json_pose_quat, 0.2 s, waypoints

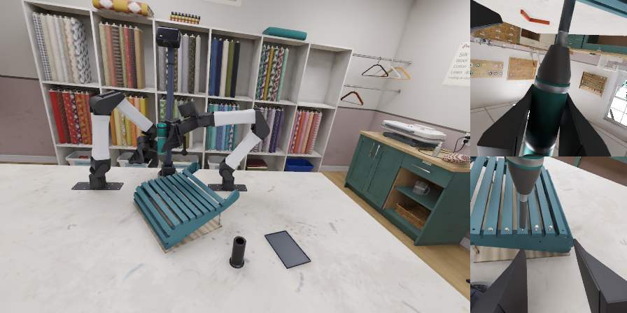R 90 -63 143, 88 25 -41, 41 -83 38, 62. L 144 -7 230, 64 -72 -26, 75 66 0, 37. Camera 990 135 556, -91 18 -37, 15 98 11
{"right": {"position": [0.090, -0.063, 0.143], "rotation": [0.042, 0.786, 0.291, 0.544], "gripper": 0.062}, "left": {"position": [0.144, -0.007, 0.230], "rotation": [0.556, 0.327, 0.723, -0.249], "gripper": 0.037}}

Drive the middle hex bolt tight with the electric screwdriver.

{"right": {"rotation": [0.043, 0.787, 0.290, 0.543]}, "left": {"position": [0.144, -0.006, 0.230], "rotation": [0.557, 0.324, 0.722, -0.253], "gripper": 0.028}}
